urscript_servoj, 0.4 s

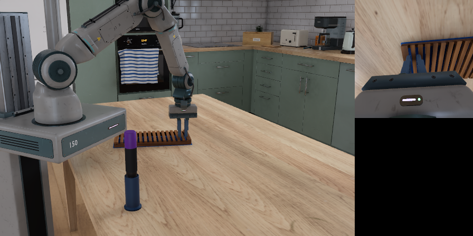R joints -58 52 10 102 -18 28 -43, 271 465 37, 0 0 -100, -83 -55 0, 15. Torso joints 561. Base. Camera 910 -866 513, -43 86 -27, 90 45 0
servoj([-1.0062, 0.9143, 0.1788, 1.7753, -0.3113, 0.4825, -0.7591])
rq_move(221)
set_torso([0.561])
set_base([0.000, 0.000, 0.0000])

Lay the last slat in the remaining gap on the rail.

servoj([-1.0051, 0.9073, 0.1802, 1.7802, -0.3107, 0.4849, -0.7592])
rq_move(220)
set_base([0.000, 0.000, -0.0003])
